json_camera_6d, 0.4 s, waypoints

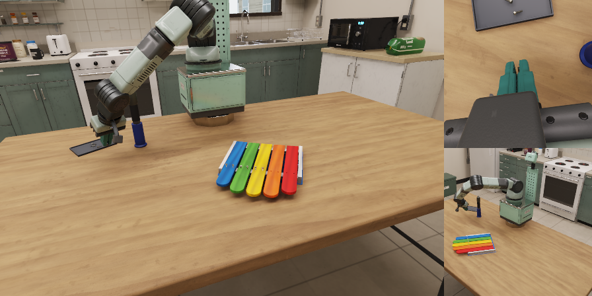R -398 -26 928, -40 55 74, 71 -32 62, 6. Camera 431, -4 -90 -43
{"arm": {"position": [-0.398, -0.026, 0.928], "rotation": [-0.579, -0.773, 0.260, 0.711, -0.323, 0.624], "gripper": 0.006}}

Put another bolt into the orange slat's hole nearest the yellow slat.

{"arm": {"position": [-0.284, 0.000, 0.863], "rotation": [-0.871, -0.474, 0.133, 0.355, -0.418, 0.836], "gripper": 0.000}}
